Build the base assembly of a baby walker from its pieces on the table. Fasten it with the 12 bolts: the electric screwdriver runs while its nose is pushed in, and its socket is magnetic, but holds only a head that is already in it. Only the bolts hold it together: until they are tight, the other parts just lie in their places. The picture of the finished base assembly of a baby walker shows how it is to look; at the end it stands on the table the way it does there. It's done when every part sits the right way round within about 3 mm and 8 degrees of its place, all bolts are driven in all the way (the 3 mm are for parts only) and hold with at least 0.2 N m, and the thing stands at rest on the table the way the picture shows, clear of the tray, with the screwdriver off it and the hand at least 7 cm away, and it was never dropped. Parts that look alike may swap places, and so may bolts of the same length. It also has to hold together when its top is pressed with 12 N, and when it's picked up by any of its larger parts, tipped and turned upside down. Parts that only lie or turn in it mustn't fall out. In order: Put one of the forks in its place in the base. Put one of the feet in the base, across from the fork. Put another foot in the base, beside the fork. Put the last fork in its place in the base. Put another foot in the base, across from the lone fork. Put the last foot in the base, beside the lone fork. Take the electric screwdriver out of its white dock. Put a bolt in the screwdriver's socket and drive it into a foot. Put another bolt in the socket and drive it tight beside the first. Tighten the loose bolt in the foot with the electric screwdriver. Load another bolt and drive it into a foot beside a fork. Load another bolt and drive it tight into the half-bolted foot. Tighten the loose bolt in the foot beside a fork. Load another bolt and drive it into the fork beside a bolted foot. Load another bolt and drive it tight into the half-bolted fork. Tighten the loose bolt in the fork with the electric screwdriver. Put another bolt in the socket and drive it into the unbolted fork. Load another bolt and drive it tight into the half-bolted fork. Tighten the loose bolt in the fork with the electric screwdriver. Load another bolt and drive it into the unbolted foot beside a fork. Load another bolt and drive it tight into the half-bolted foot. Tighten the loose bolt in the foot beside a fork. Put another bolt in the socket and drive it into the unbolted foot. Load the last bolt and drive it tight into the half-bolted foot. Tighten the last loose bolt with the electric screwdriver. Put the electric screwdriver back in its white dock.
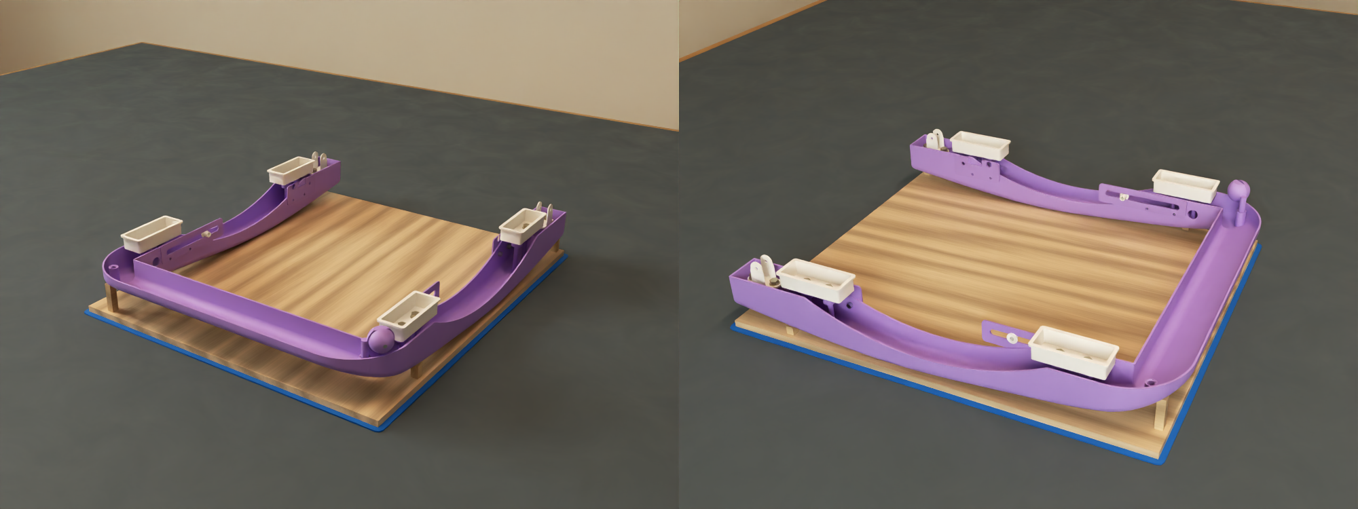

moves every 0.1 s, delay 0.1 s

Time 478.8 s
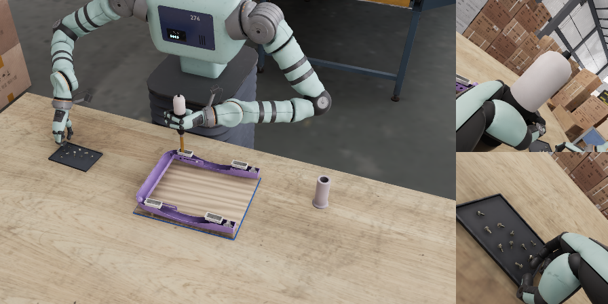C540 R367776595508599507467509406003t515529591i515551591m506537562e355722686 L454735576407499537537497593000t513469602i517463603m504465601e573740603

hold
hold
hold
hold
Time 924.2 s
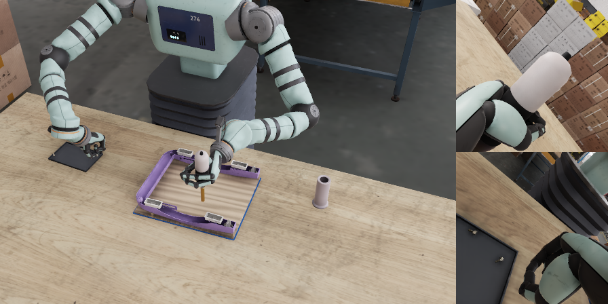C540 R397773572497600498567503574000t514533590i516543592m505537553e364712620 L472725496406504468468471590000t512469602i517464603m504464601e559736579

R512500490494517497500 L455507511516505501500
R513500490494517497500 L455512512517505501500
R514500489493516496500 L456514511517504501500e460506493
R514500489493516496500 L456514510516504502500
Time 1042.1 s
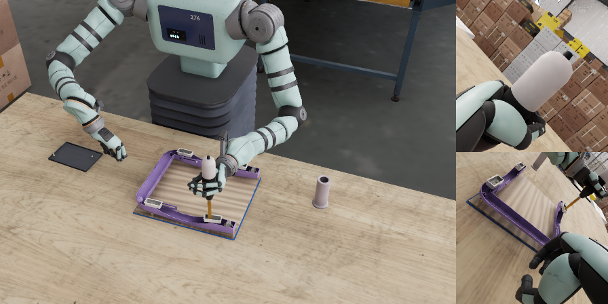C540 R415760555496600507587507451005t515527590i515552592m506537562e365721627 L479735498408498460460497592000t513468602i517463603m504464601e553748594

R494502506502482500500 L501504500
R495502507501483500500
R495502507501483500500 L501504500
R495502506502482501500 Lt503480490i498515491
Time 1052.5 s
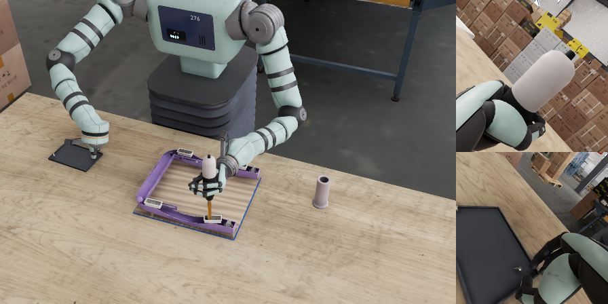C540 R393777578483599499497500600005t515527590i515552592m506537562e370711613 L479736499408497460460497592000t513468601i517462604m504464601e553749596

hold
Li498523485
L499502500
hold
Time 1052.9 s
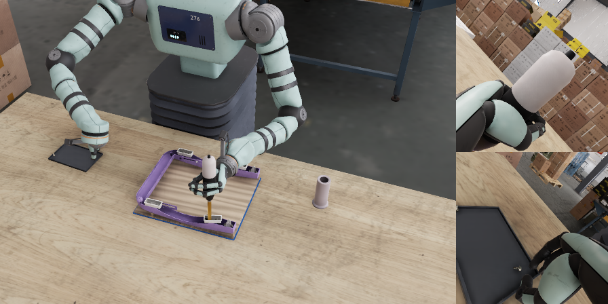C540 R393777578483599499497500600005t515527590i515552592m506537562e370711613 L479736499408497460460497592000t513468601i517462604m504464601e553749595

L500501501
L501500501t505484494
L501498501501500501500
L500497501
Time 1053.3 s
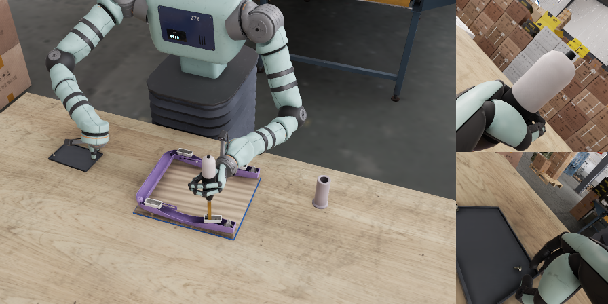C540 R393777578483599499497500600005t515527590i515552592m506537562e370712613 L479736499408497460460497592000t513468601i517462604m504465601e553749595

L500497501t505485495
hold
L500498501501500500500
hold
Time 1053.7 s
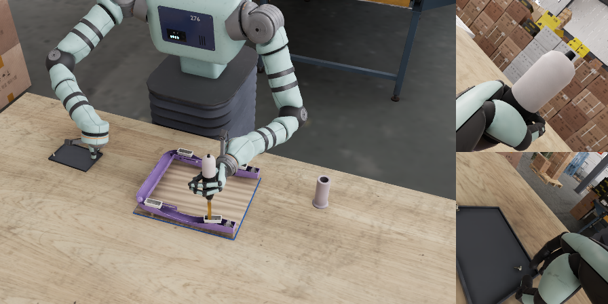C540 R393777578483599499497500600005t515527590i515552592m506537562e370711613 L479735499408498460460497592000t513468601i517462603m504464601e553748595

hold
hold
hold
hold
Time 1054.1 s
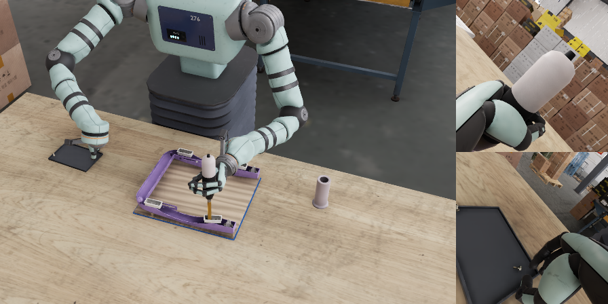C540 R393777578483599499497500600005t515527590i515552592m506537562e370711613 L479735499408498460460496592000t513468601i517462603m504464601e554748595

hold
hold
hold
hold
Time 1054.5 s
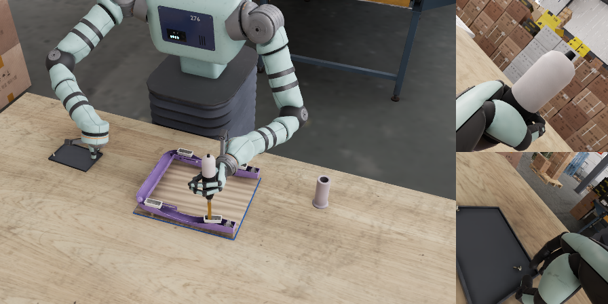C540 R393777578483599499497500600005t515527590i515552592m506537562e370711613 L479735499408498460460496592000t513468601i517462603m504464601e554748595

hold
hold
hold
hold
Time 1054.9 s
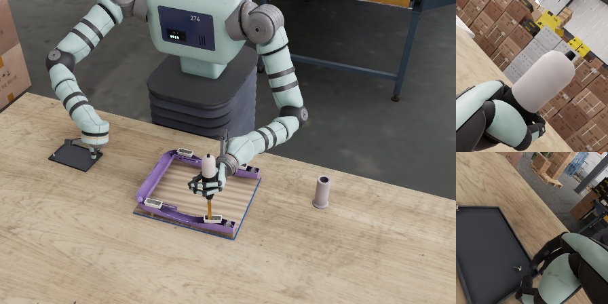C540 R393777578483599499497500600005t515527590i515552592m506537562e370711613 L479735499408498460460497592000t513468601i517462603m504464601e554748595

hold
hold
hold
hold
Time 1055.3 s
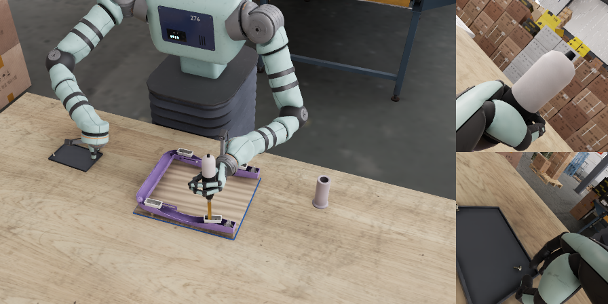C540 R393777578483599499497500600005t515527590i515552592m506537562e370711613 L479735499408498460460496592000t513468601i517462603m504464601e554748595

hold
hold
Lt506485495
hold
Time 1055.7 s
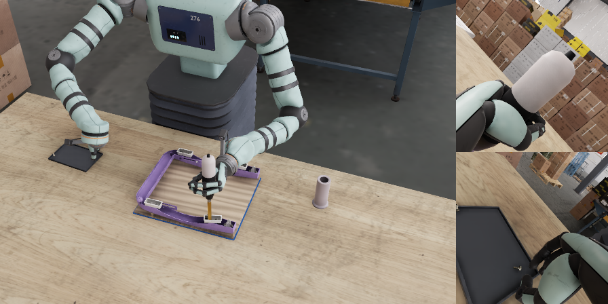C540 R393777578483599499497500600005t515527590i515552592m506537562e370711613 L479735499408498460460497592000t513468601i517462603m504464601e554748595

hold
hold
hold
hold
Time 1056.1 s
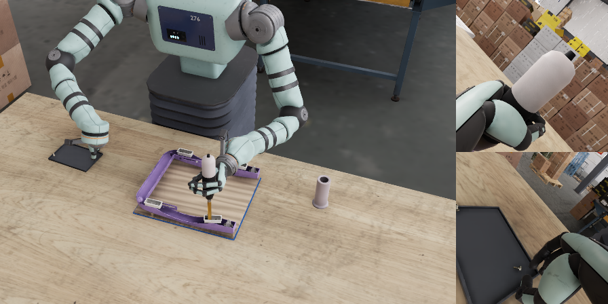C540 R393777578483599499497500600005t515527590i515552592m506537562e370711613 L479735499408498460460497592000t513468602i517462603m504465601e554748595

hold
hold
hold
hold
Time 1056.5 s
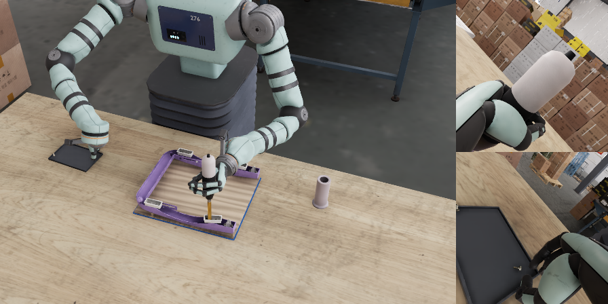C540 R393777578483599499497500600005t515527590i515552592m506537562e370711613 L479735499408498460460497592000t513468602i517462603m504465601e554748595

hold
hold
hold
hold
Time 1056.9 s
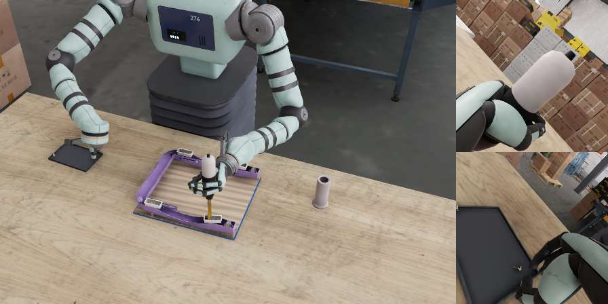C540 R393777578483599499497500600005t515527590i515552592m506537562e370711613 L479735499408498460460497592000t513468602i517462603m504465601e554748595

hold
hold
hold
hold
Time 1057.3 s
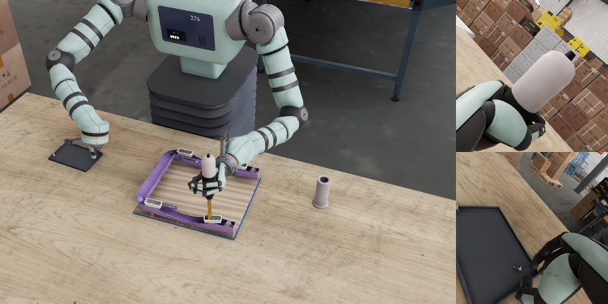C540 R393777578483599499497500600005t515527590i515552592m506537562e370711613 L479735499408498460460497592000t513468602i517462603m504465601e554748595

hold
hold
hold
hold
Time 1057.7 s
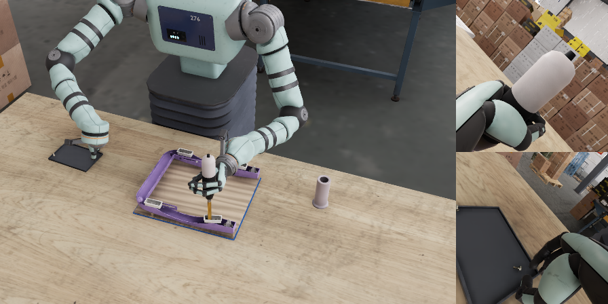C540 R393777578483599499497500600005t515527590i515552592m506537562e370711613 L479735499408498460460497592000t513468602i517462603m504465601e554748595

Li497523484
hold
hold
Li497523485
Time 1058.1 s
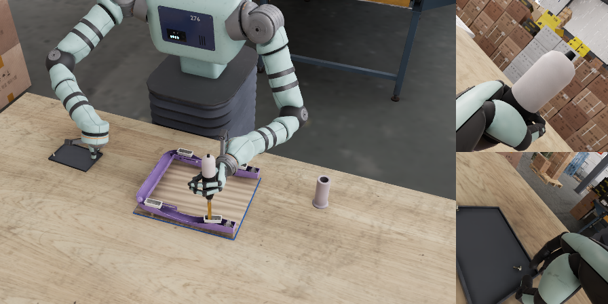C540 R393777578483599499497500600005t515527590i515552592m506537562e370711613 L479735499408498460460496592000t513469602i517463603m504465601e554748595

hold
hold
hold
hold
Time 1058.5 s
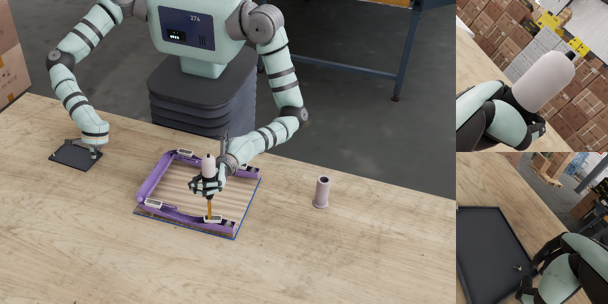C540 R393777578483599499497500600005t515527590i515552592m506537562e370711613 L479735498408498460460497592000t513468602i517462604m504465601e554748595

hold
hold
hold
hold
hold
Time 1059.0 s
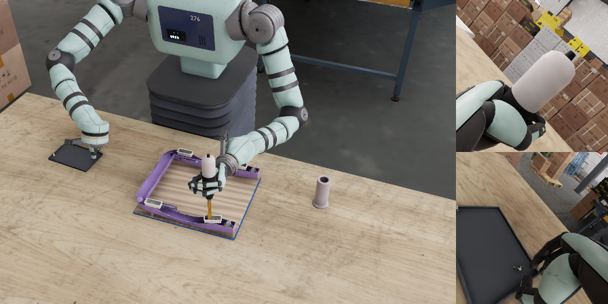C540 R393777578483599499497500600005t515527590i515552592m506537562e370711613 L479735499408498460460497592000t513468602i517462604m504465601e554748595

hold
hold
hold
hold
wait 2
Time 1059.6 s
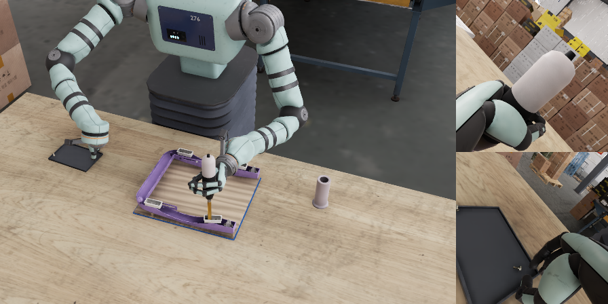C540 R393777578483599499497500600005t515527590i515552592m506537562e370711613 L479735499408498460460497592000t513468602i517462604m504465601e554748595

hold
hold
hold
hold
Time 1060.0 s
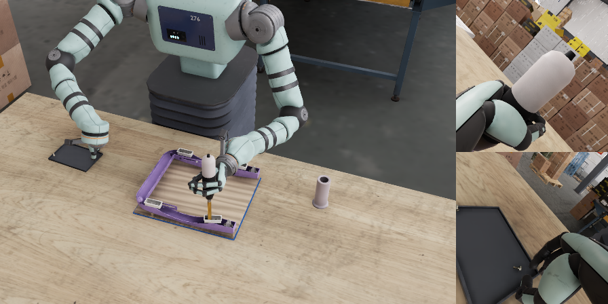C540 R393777578483599499497500600005t515527590i515552592m506537562e370711613 L479735499408498460460497592000t513468602i517462604m504465601e554748595

hold
hold
hold
hold
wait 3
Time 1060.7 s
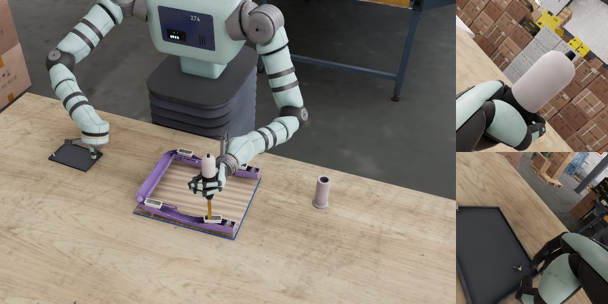C540 R393777578483599499497500600005t515527590i515552592m506537562e370711613 L479735499408498460460497592000t513468602i517462604m504465601e554748595

Lt505485495
hold
hold
hold
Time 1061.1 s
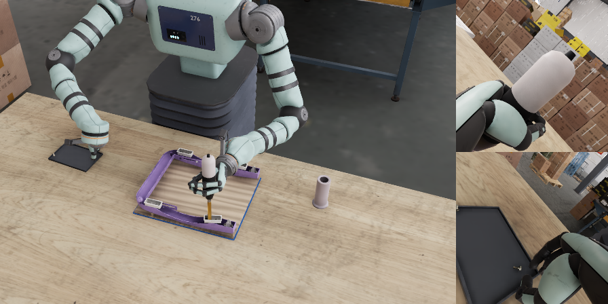C540 R393777578483599499497500600005t515527590i515552592m506537562e370711613 L479735499408498460460497592000t513468602i517462604m504465601e554748595

hold
hold
hold
hold
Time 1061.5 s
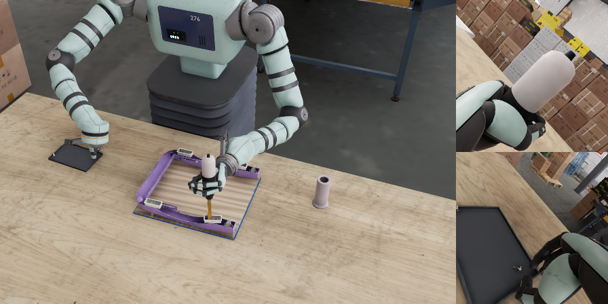C540 R393777578483599499497500600005t515527590i515552592m506537562e370711613 L479735499408498460460497592000t513468602i517462604m504465601e554748595

hold
hold
hold
hold
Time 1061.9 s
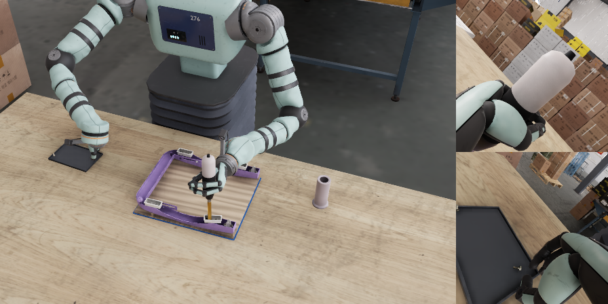C540 R393777578483599499497500600005t515527590i515552592m506537562e370711613 L479735499408498460460497592000t513468602i517462604m504465601e554748595

hold
hold
hold
hold
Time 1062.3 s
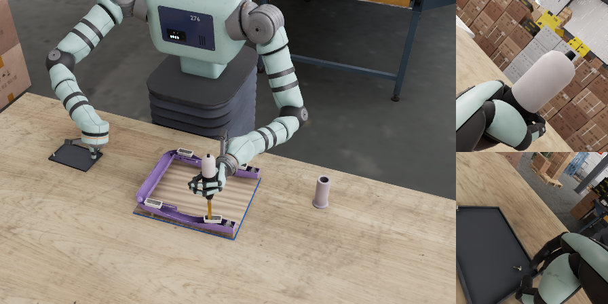C540 R393777578483599499497500600005t515527590i515552592m506537562e370711613 L479735499408498460460497592000t513468602i517462604m504465601e554748595

hold
hold
hold
hold
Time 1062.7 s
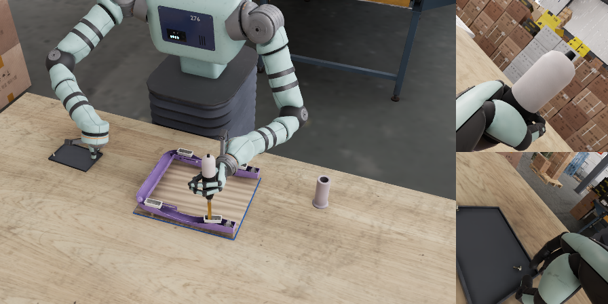C540 R393777578483599499497500600005t515527590i515552592m506537562e370711613 L479735499408498460460497592000t513468602i517462604m504465601e554748595

hold
hold
hold
hold
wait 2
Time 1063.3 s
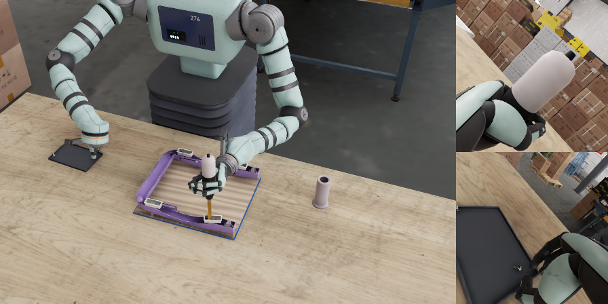C540 R393777578483599499497500600005t515527590i515552592m506537562e370711613 L479735499408498460460497592000t513468602i517462604m504465601e554748595

hold
hold
hold
hold
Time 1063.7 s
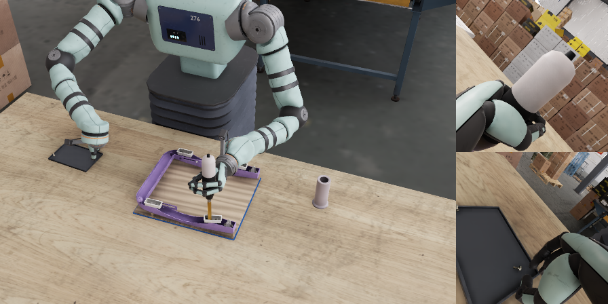C540 R393777578483599499497500600005t515527590i515552592m506537562e370711613 L479735499408498460460497592000t513468602i517462604m504465601e554748595

hold
hold
hold
hold
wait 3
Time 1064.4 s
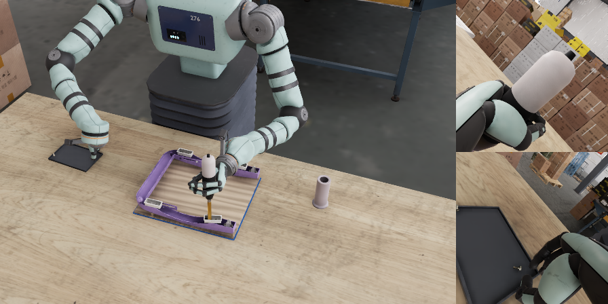C540 R393777578483599499497500600005t515527590i515552592m506537562e370711613 L479735499408498460460497592000t513468602i517462604m504465601e554748595

hold
hold
hold
hold
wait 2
